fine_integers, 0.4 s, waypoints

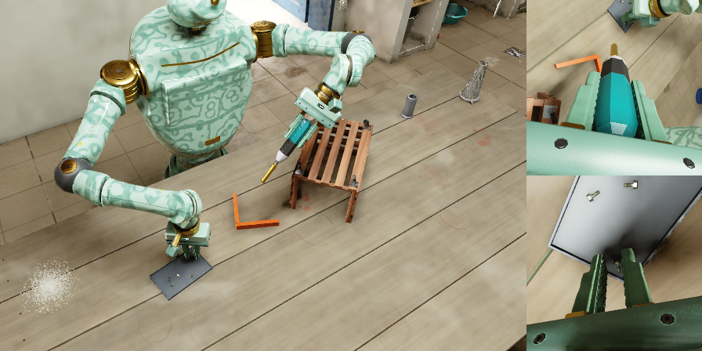R 525 -256 25, 0 0 -100, -59 -81 0, 17. L 542 63 322, -1 -66 -75, -71 -52 47, 29. Base. Camera 1195 -448 1038, -59 37 -72, 53 85 1
52472,-25642,2525,29820,-9766,34,1653,54190,6314,32181,22557,-9429,3488,2919,0,0,0

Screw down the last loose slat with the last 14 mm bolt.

52160,-25667,1498,29697,-10090,36,1353,54174,6326,32268,22534,-9423,3503,6,2,-10,0
